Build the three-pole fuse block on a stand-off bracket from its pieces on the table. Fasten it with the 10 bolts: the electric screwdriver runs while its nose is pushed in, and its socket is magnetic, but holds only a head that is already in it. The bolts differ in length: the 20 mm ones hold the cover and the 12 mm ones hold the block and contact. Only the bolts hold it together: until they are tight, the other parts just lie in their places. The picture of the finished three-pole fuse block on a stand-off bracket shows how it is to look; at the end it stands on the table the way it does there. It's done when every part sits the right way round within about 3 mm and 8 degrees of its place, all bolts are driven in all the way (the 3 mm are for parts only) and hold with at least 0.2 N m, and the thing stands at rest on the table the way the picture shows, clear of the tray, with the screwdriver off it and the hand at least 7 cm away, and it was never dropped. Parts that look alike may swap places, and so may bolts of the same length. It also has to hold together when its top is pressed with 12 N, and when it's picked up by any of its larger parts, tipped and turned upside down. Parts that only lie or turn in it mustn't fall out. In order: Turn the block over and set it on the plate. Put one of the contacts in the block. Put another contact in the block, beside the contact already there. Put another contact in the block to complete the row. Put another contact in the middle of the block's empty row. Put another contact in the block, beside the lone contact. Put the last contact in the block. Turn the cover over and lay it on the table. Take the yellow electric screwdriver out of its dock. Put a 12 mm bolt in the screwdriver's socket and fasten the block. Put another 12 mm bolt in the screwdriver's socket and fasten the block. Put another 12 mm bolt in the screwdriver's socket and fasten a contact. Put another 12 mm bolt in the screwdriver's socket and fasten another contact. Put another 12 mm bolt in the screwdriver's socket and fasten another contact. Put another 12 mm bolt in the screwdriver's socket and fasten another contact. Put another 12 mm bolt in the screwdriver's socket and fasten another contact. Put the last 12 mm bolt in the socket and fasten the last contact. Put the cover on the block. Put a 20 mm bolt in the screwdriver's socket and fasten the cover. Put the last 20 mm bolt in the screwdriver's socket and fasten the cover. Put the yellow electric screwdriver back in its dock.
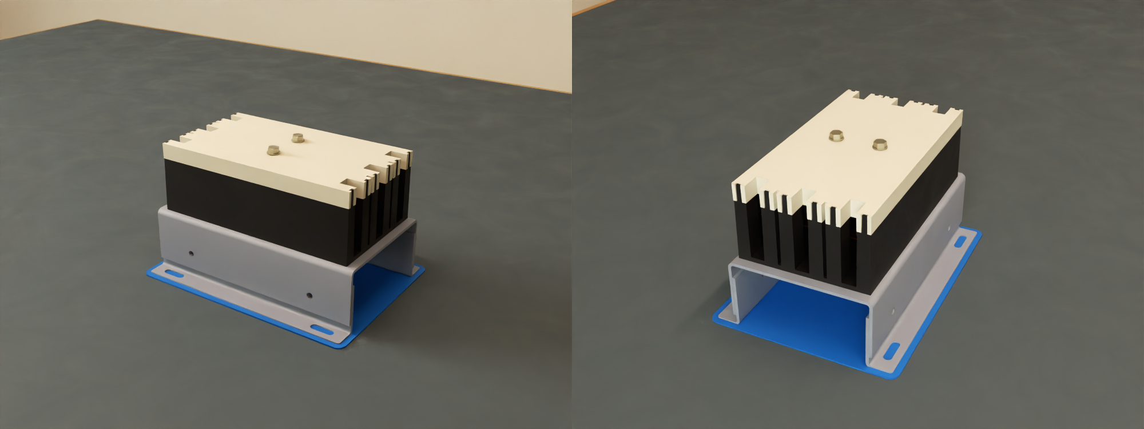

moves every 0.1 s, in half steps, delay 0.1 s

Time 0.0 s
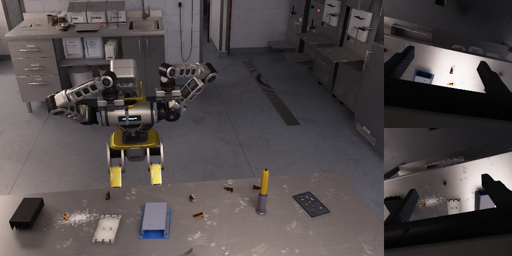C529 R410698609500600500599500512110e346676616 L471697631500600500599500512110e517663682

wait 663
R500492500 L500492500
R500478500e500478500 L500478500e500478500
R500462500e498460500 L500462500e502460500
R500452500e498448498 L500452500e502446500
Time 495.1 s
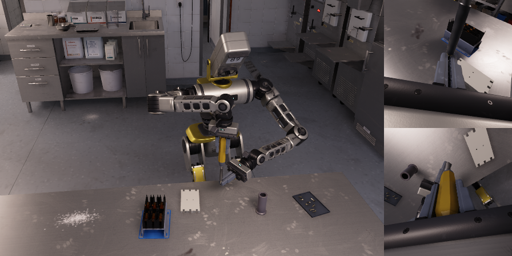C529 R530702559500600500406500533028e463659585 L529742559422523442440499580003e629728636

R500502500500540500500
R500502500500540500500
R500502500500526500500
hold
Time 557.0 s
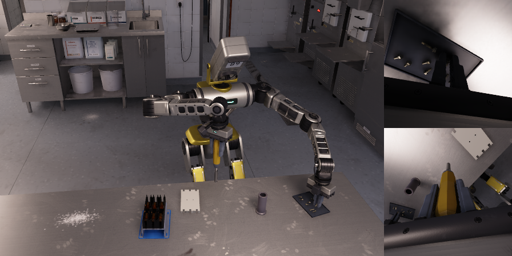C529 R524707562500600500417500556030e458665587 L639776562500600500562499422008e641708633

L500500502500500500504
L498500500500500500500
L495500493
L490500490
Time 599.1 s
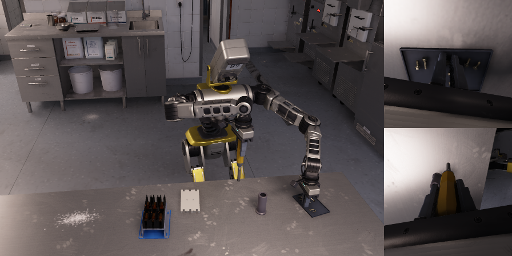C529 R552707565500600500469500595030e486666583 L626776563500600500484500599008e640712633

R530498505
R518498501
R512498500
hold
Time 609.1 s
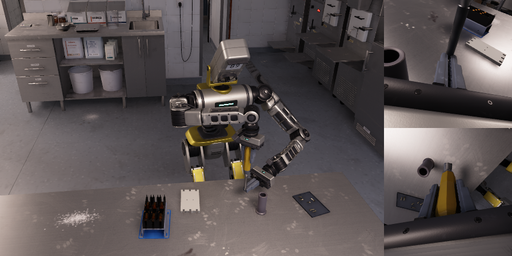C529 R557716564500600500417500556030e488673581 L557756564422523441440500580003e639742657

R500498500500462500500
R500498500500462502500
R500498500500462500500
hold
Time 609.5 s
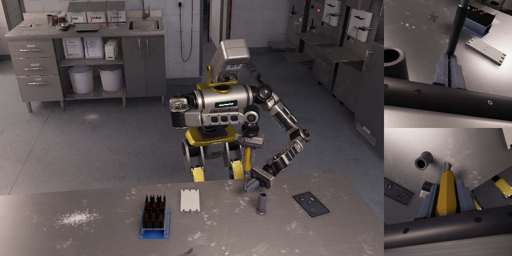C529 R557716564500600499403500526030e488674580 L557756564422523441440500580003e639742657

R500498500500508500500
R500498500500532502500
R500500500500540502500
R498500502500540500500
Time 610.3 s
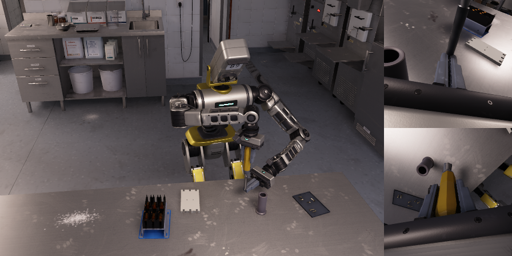C529 R557716564500600500417500555030e488673581 L557756564422523441440500580002e639742657

hold
hold
hold
hold
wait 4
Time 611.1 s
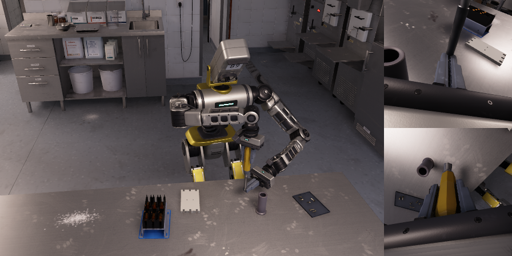C529 R557717564500600500418500557030e488673581 L557756564422523441440500580002e639742657

hold
L500500500500500500514
L500500500500500500513
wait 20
R496490499 L507498505502500500500
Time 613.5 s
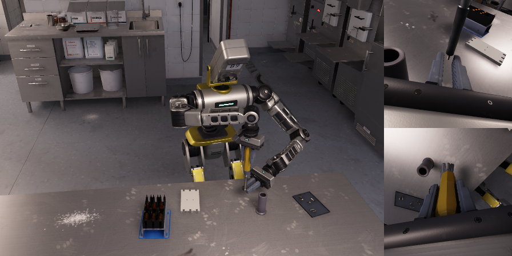C529 R557717564500600500418500557030e488673581 L557756564422523441440500580015e639742657

R484472497 L527494519504500501500
R465456493 L548492527514496501500
R439450489 L563502520540488503500
R415452484e429476509 L568512508562480507493
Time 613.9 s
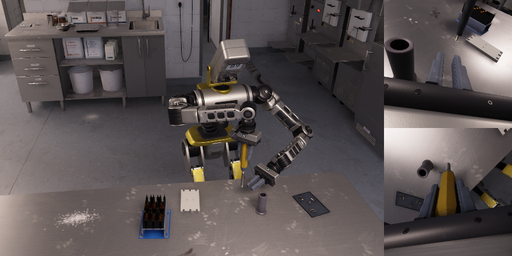C529 R552711563500600500418500557030e485671581 L564755568424527442438493578015e644739661

R404460482e417470517 L565518500570474507500
R399468483 L562518497572468505500
R399474483e419488522 L562518495570464505500
R398480481e422486528 L564518495568460504500
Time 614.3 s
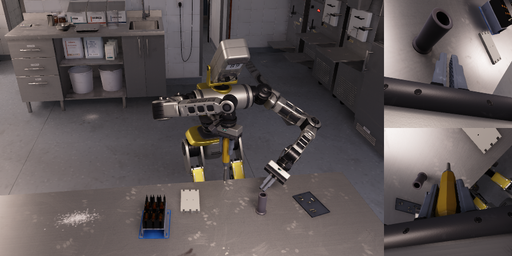C529 R528702559500600499418501557030e464666585 L580759568435556449424453545007e652724658

R395484483 L565516498567456502500
R395488483 L565514498563454499500
R396492481 L565516498560450497500
R398494481e437502535 L565518498556446494500e499468471
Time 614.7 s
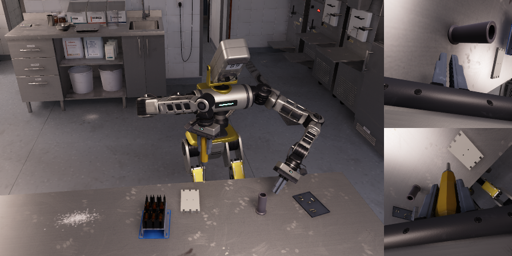C529 R506700555500600499417500556030e448668592 L594763567450577461418443492007e653718654

R397496483 L567516500552444491500
R397500485e444510537 L567514500551442489500
R397506483 L567514500547438488500
R400510480 L567512502543438486500
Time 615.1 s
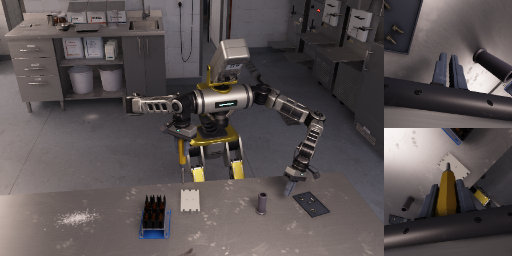C529 R486700552500600499417501556030e438669598 L607766567468591474427459445007e652714649

R406520483 L564512504540438483500
R413528484 L558512503534442482500
R427528487 L549508501526450480500
R445526490 L541504499519458483500
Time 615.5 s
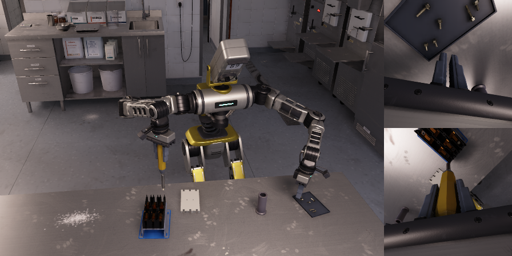C529 R465706548500600500417500556030e428676605 L621768568490599492460489409007e648710641

R467526494 L531502500513468486500
R486524497 L522504500508478489500
R496518499 L514502499505486493500
R500510500 L510500500503492496500
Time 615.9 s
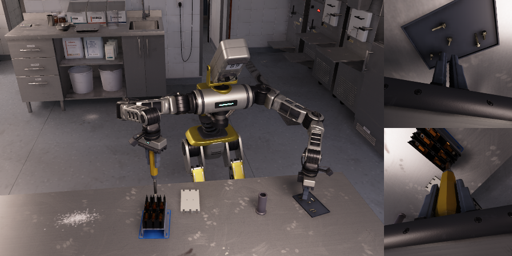C529 R460711547500600499418500557030e426679607 L626769567499600499477498403007e646709638

L504500499502496498500
L502500500
hold
R500498500
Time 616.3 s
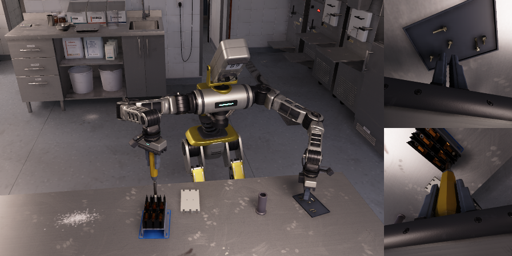C529 R460712547500600499418500557030e426679607 L627769567500600500479500402007e645709637

hold
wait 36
R500500500
R498512498
R497526495
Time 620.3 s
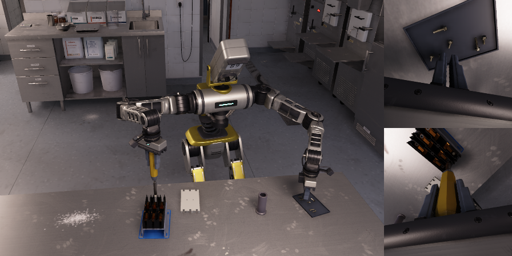C529 R460712547500600499418500557030e425679607 L627769567499600500479500402007e645708637

R496528497
R498522498
R500512500
R500508500
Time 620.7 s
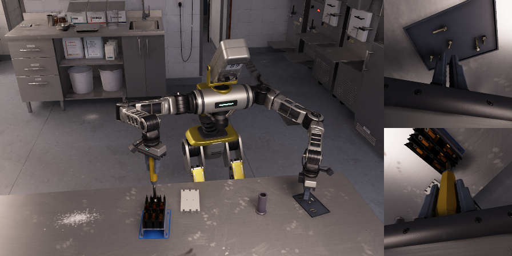C529 R460718546500600499417500556030e425681607 L627769567499600500479500402007e645708637

R500504500
R500502500
R500500500
R500500500
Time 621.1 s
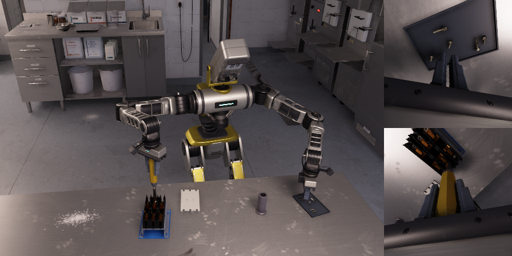C529 R460719546500600499418500557030e425681607 L627769567499600500479500402007e645708637

R500500500
R500502500
R500502500
R500502500
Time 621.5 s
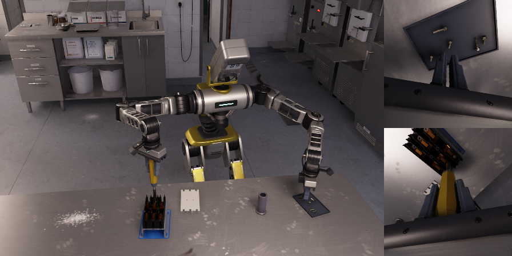C529 R460720546500600499418500557030e425681607 L627769567499600500479500402007e645708637

hold
hold
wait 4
R502498500
R502500500
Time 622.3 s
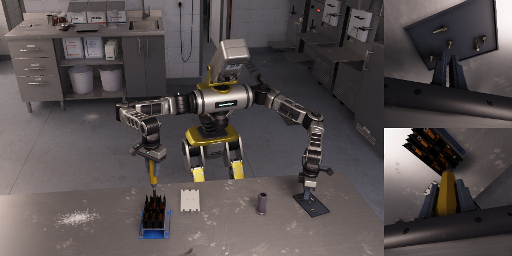C529 R460720546500600499418500557030e425682607 L627769567499600500479500402007e645708637

R502504500
R500504500
R500502500
hold
R500502502
hold
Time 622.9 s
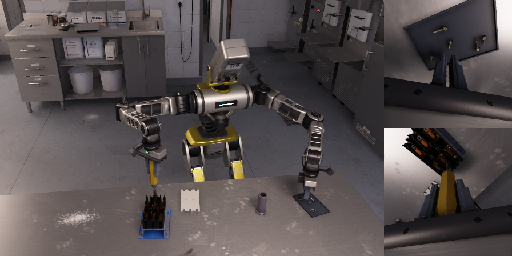C529 R460721546500600499418500557030e425682607 L627769567499600500479499402007e645708637

R500502502
R502502502
hold
R500502502
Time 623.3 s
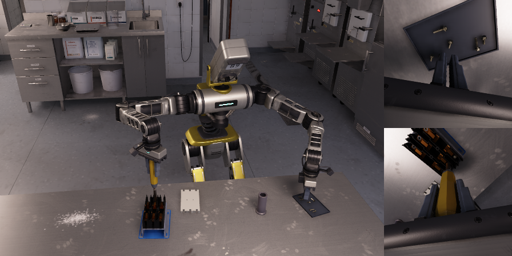C529 R460721546500600499418500557030e424682607 L627769567499600500479499402007e645709637

hold
hold
hold
hold
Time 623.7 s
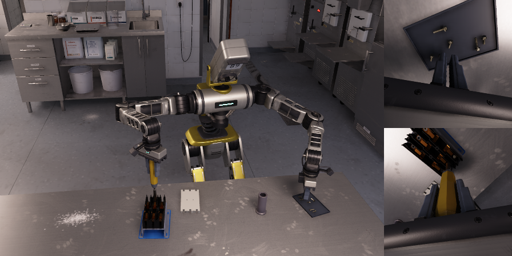C529 R460721546500600499418500557030e424682608 L627769567499600500479499402007e645709637

R500502500
R500506498
R500510498
hold
R500508498
R500510500
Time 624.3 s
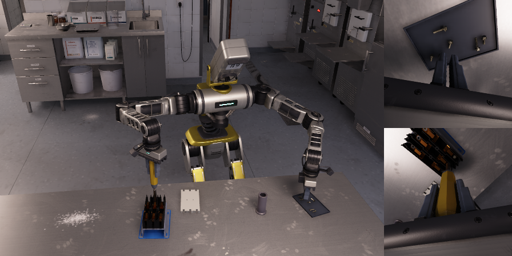C529 R460722546500600499418500557030e424682607 L627769567499600500479499402007e645708637

hold
R500510500
hold
R500510498
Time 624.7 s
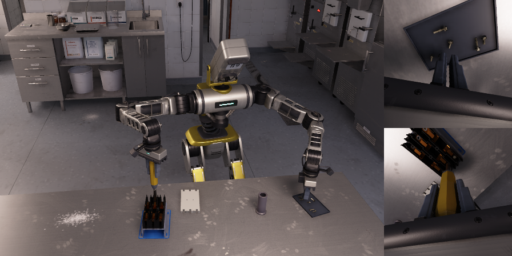C529 R460722546499600499417500557030e424682607 L627769567499600500479499402007e645709637

R500510498
hold
R500510500
R500510500
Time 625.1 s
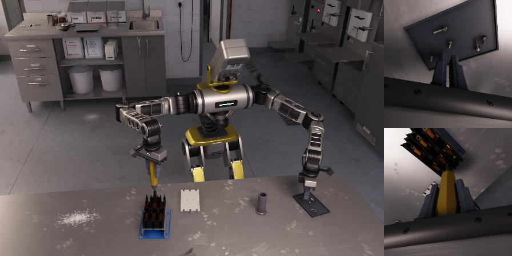C529 R460722546499600499417500556030e424682607 L627769567499600500479499402007e645709637

hold
R498510498
R498512498
hold
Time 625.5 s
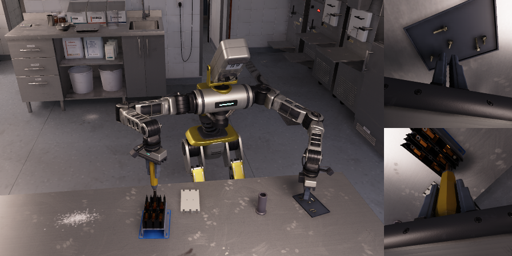C529 R460723546500600499417500557030e424682607 L627769567499600500479499402007e645708637

R500510500
hold
R500512500
hold
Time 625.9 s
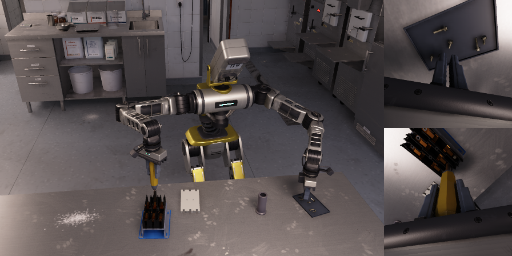C529 R460723546499600499417500556030e424682607 L627769567499600500479499402007e645709637

hold
hold
R498512498
hold
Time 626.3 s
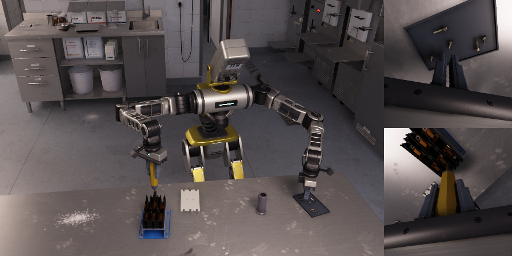C529 R460723546499600499417500556030e424682607 L627769567499600499479499402007e645708637

R500512498
hold
R500512500
hold
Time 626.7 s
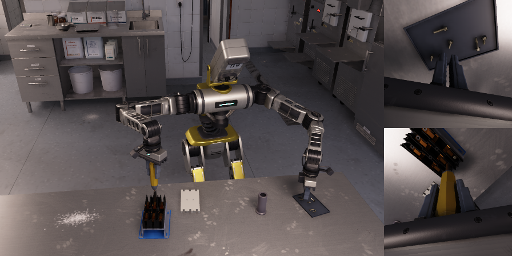C529 R460723546499600499417500556030e424683607 L627769568499600499479499402007e645708637

hold
hold
hold
hold
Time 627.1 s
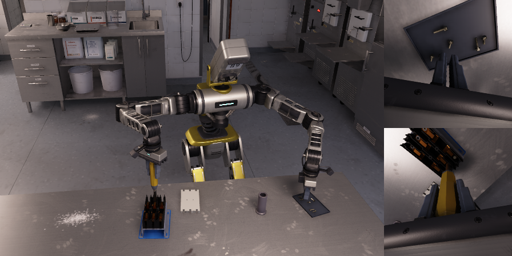C529 R460723546499600499417500556030e424683607 L627769568499600499479499402007e645709637

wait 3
R500504498
R500496498
R500496498
hold
hold
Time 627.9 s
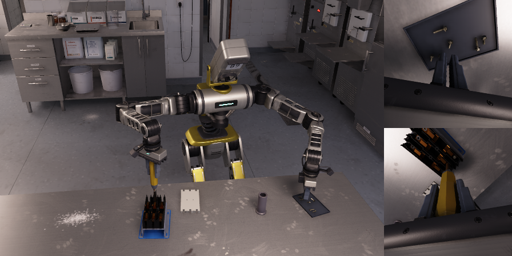C529 R460722546499600499417500556030e424682607 L627769567499600500479499402007e645709637

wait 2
R500504498
R500508498
R500510500
R500510500
R500510498
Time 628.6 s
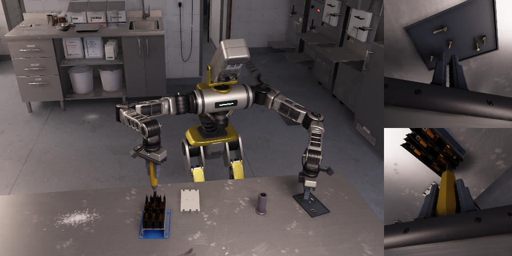C529 R460723546499600499417500556030e424682607 L627769567499600500479499402007e645708637

R500510498
R500510498
R500512498
hold
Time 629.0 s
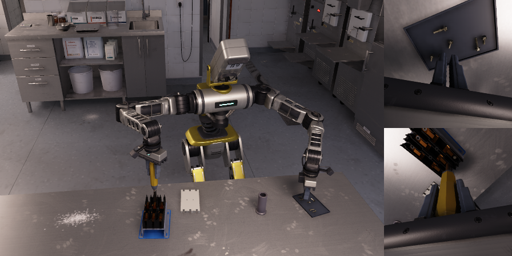C529 R460723546499600499417500556030e424683607 L627769567499600500479499402007e645708637

hold
R500512498
hold
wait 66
R500502498 L502508498
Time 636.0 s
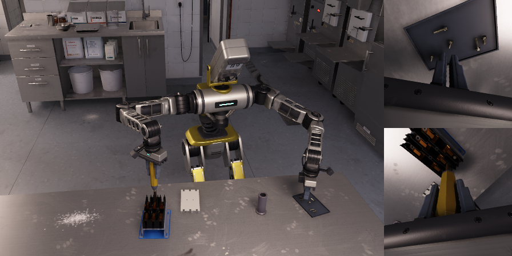C529 R460723546499600499418500557030e424683607 L627769568499600499479499402007e645708637

R500474498 L509522498
R510448500 L511530498
R537434507 L508528499
R567440512 L504520501
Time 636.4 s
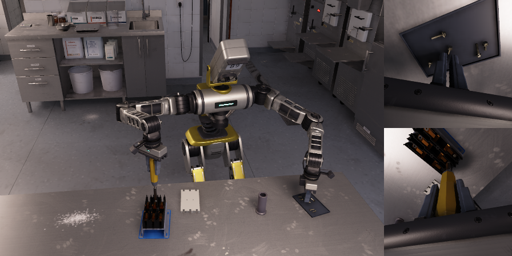C529 R463715546500600500418500557030e426680605 L629774567499600500479500402007e645711637

R587464512 L502514500
R597482512 L498508500
R603492515e543474467 L498504500
R605492517 L500502500500500500493
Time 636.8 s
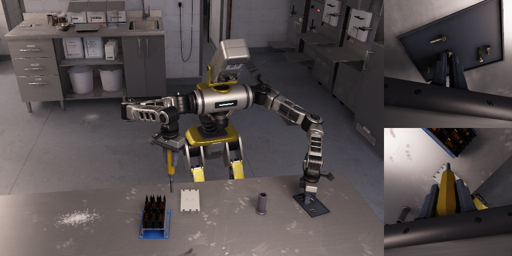C529 R483710549500600500418500557030e434675599 L629776567500600500479500402007e644711637

R605492517
R603492517
R595492515
R583490513
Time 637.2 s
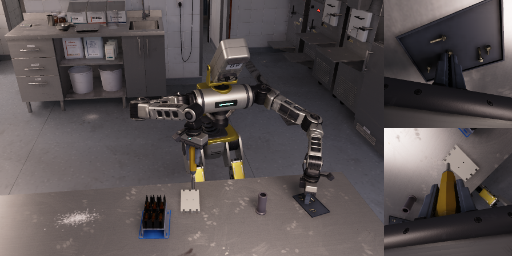C529 R505708553500600500417500556030e446670591 L629776567500600500479500402003e644711637

R567492510
R553496508
R537498507
R526496505
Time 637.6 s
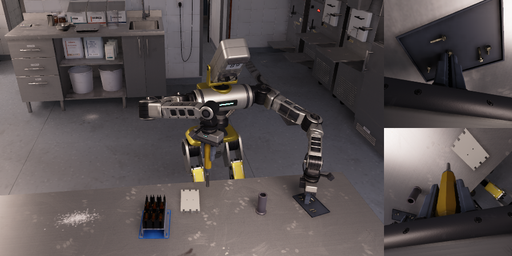C529 R517707555500600500418500557030e455668588 L629776567500600500479500402003e644711637

R516496501
R510496500
Re504492503
hold
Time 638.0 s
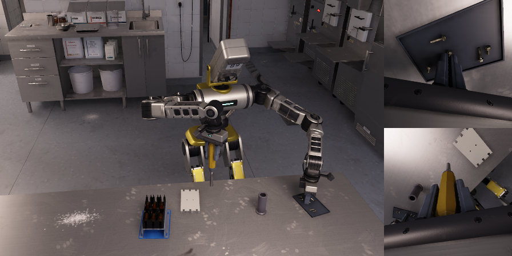C529 R519707555500600500418500557030e457667587 L629776567500600500479500402003e644711637

hold
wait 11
R500508500 L496488501500502500500
R500522500 L489466504498506502500
R498526500 L465460514493516507500
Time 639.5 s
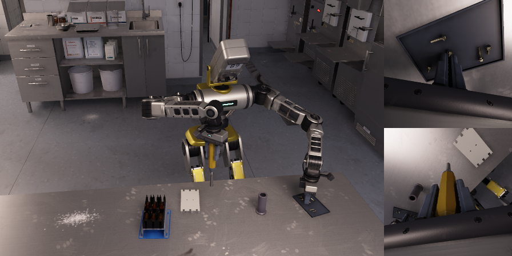C529 R519707555500600499418500557030e456667588 L628775567500600500478500402003e645711637

R498518500 L433474530487530514500
R500508500 L413488541483542517500
R500502500 L407490542478546518500
L402492537476548518500
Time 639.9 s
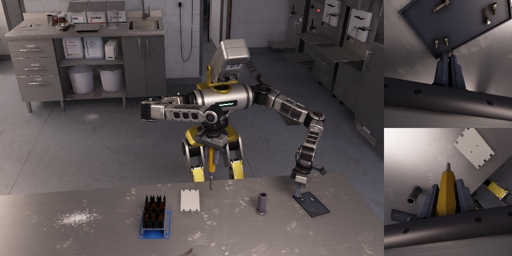C529 R519712555500600500417500557030e456669587 L613769574489599490456486411003e651711646

L399492530472550517500
L397490520468554517500
L394488511463556515500
L393486505457556514500
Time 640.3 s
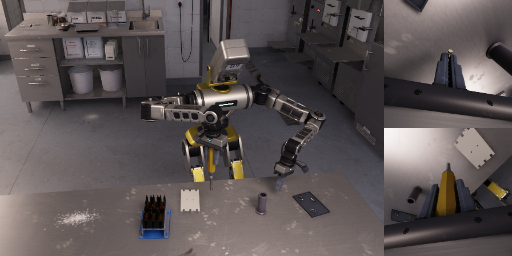C529 R519712555500600500418500557030e456669587 L592766579471593477429463440003e652715650

L396486501453556512500
L397486497450554509500e487520492
L394484493448552507500
L397482487444548504500
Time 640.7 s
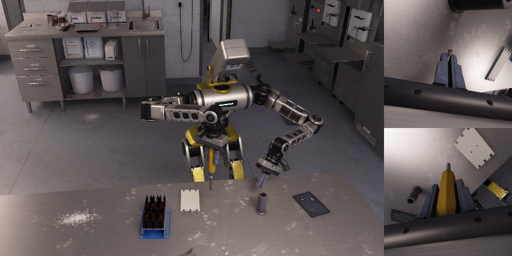C529 R519712555500600500418500557030e456669587 L569764580451579462418444489003e649720648

L400482482440546503500
L403482476439542501500
L405484472437538501500
L409482463433534498500e455530469
